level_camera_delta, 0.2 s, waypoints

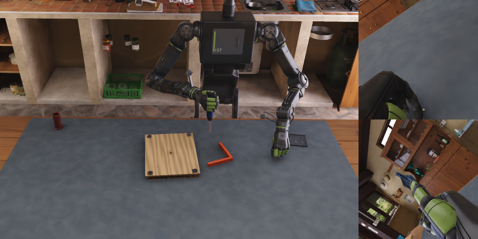R 210 874 1424, 98 -9 -17, -18 -3 -98, 0, tips 65 95 80, 22 46 73, 5 45 74, -12 42 73, -29 45 71. L 475 1192 1395, -15 99 -2, 7 4 100, 0, tips 18 -39 106, 19 -52 108, 7 -44 71, -10 -40 62, -21 -39 57. Base. Camera 1201, 1 57 82, 100 -1 0

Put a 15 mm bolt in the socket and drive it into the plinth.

R508487502500496495500t499500499i500500496m500500495r500500497l500500499 L497493502500500508500t500499500i500500499m500500500r500500500l500500501 B500500500
